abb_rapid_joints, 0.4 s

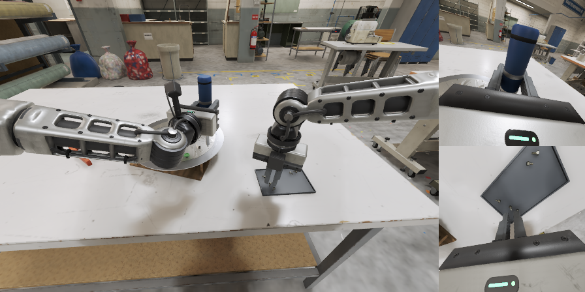R joints 108 41 -116 107 -81 73 91, 427 -168 38, 0 0 -100, -48 -88 0, 9. L joints 98 26 -112 109 -11 -61 -67, 576 -8 193, 93 -38 -1, -38 -93 0, 34. Torso joints 270. Base. Head -4 38. Camera 126 -6 396, 78 -6 -62, -7 -100 0
T_ROB_R: MoveAbsJ [107.7,40.6,-115.7,106.9,-80.8,72.9,90.6], vmax, fine, tool0;
T_ROB_R: g_MoveTo 9.4;
T_ROB_L: MoveAbsJ [97.8,25.7,-112.2,109.0,-10.7,-61.3,-67.0], vmax, fine, tool0;
T_ROB_L: g_MoveTo 33.6;
Set_torso [270.2];
Set_base [0.0,0.0,0.0];
Set_head [-4.1,38.1];

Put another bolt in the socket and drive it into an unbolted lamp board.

T_ROB_R: MoveAbsJ [106.7,40.4,-115.9,105.0,-81.1,72.5,89.1], vmax, fine, tool0;
T_ROB_R: g_MoveTo 9.7;
T_ROB_L: MoveAbsJ [97.9,25.8,-112.1,109.0,-10.6,-61.3,-67.0], vmax, fine, tool0;
T_ROB_L: g_MoveTo 0.0;
